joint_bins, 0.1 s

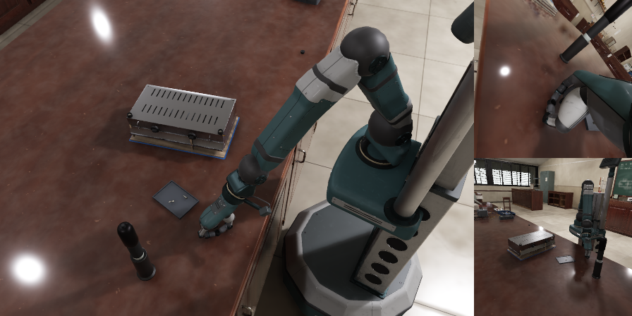R joints -57 24 119 0 0, 338 453 -4, 0 0 -100, 55 84 0, 4, tips 18 32 106, 18 59 108, 6 43 70. Torso joints 446. Base. Camera 13 847 944, 34 -53 -78, -84 -53 -1

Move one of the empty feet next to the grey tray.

128 128 128 128 128 9 128 127 128 128 130 128 128 128 128 128 128 128 128
